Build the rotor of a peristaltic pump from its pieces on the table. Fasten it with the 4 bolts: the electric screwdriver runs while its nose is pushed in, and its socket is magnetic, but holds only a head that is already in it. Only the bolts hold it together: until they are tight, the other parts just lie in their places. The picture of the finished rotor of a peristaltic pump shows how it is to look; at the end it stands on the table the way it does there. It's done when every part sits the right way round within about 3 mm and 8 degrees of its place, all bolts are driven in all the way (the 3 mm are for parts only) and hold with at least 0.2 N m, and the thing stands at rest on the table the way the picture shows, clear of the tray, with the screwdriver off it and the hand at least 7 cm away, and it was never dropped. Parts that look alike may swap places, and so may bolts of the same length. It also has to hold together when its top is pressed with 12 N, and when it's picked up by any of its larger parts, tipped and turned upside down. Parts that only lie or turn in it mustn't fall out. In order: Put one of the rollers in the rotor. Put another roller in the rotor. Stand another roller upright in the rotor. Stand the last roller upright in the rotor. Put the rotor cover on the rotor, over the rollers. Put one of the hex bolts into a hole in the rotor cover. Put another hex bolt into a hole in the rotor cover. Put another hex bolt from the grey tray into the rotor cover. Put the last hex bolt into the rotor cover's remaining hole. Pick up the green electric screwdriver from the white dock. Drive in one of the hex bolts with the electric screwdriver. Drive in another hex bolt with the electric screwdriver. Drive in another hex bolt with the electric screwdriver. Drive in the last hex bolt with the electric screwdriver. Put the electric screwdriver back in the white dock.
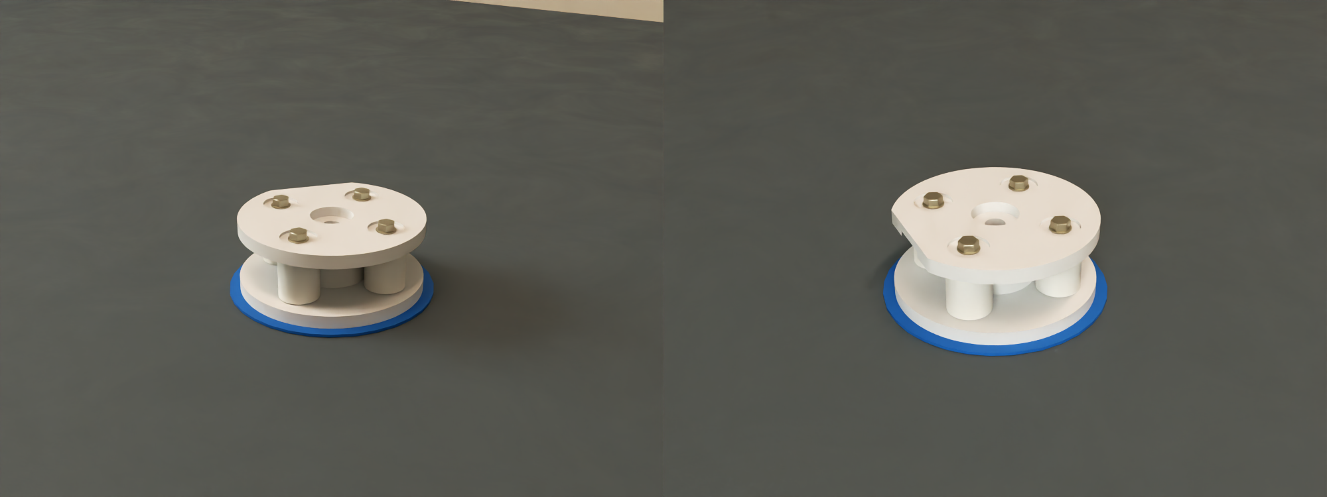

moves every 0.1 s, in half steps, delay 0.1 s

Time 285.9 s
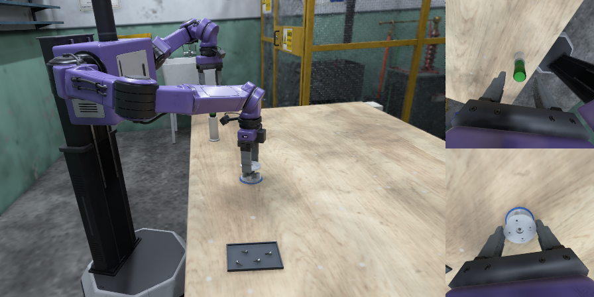C522 R517605468500600500536500593065e451535418 L486563559500600500408500461057e463507640

R500524500503500498500
R500522500e496518501
R500516500
R500510500
hold
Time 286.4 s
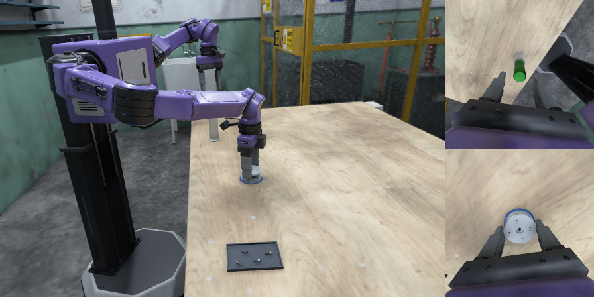C522 R517609467501600502537498593065e450538418 L486562559500600500408500461057e464506640

R500504500
R500502500
hold
hold
hold
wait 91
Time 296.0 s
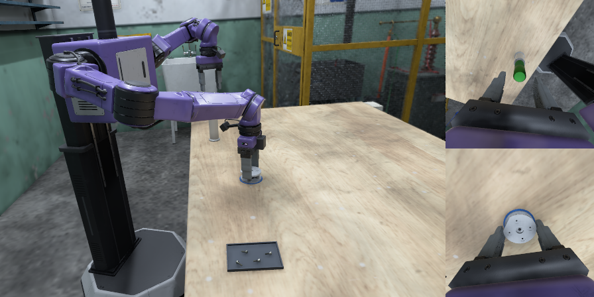C522 R517610468501600502537498593065e450539418 L486563559500600500408500461057e464506640

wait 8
R500500500500500500514
R500500500500500500511
hold
hold
R500498500
R499484498
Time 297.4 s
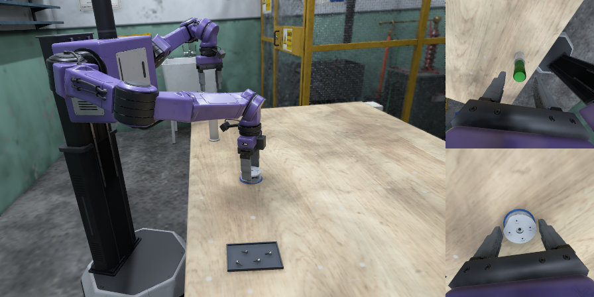C522 R517610468501600502537498593076e450539418 L486563559500600500408500461057e464506640

R499464496
R495448475501502502500
R488444450502506503503e476474468
R481452414502510506500
R477466390503512508488e449486445
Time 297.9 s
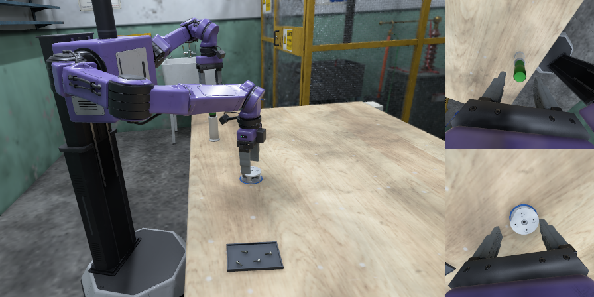C522 R516602461500600502539498592079e447534413 L486563560500600500408500461057e464506640

R475478374503514508500 Le502502499
R475486370506514508492e442496450
R475490367503512508500
R474498365503512508491
R476502364503512508500e453504469
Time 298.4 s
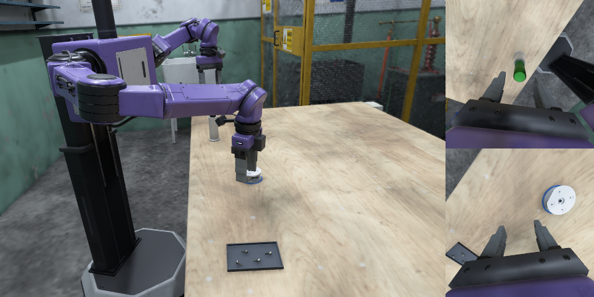C522 R511598438496600505546497589049e437532405 L486563559500600500408500461057e464506640

R477506366503512508492
R475508367503512508500
R474508368503512508491
R474508368503514508500e477506487
R476510371503514508493 Le501498497
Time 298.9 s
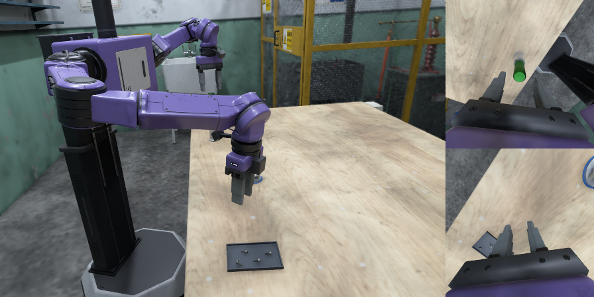C522 R506600408491599508555498584033e428532399 L486563559500600500408500461057e464506640

R479516372503514508500e497514499
R478518375503514508500 Le501492497
R478526382503514508500e518520512
R480526395502514506500
R483534422502510506500
